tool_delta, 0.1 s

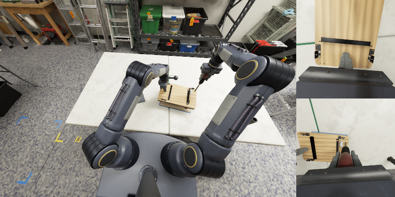R 402 536 499, -1 100 1, 99 1 -10, 35. L 145 685 506, 20 98 -6, -27 0 -96, 0. Base. Camera 798, 0 85 52, 100 0 0

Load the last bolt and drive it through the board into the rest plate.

R500500501500500500466 L500500500 B500500500
